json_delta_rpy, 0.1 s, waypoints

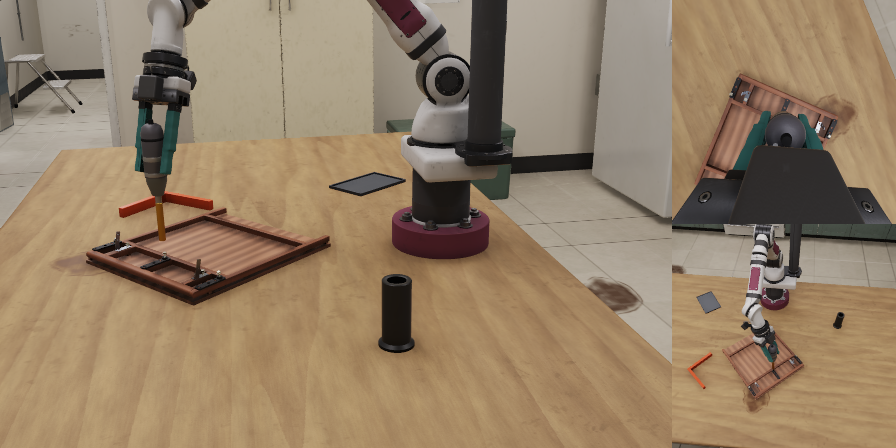R 479 50 941, 18 30 -94, 86 -50 0, 35. Camera 360 1285 1254, -13 -94 -33, -99 14 -2

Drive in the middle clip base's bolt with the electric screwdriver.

{"arm": {"position": {"x": -0.4, "y": 0.3, "z": -0.4}, "rotation": {"roll": 0.1, "pitch": 0.1, "yaw": 0.0}, "grip": 0.01}}
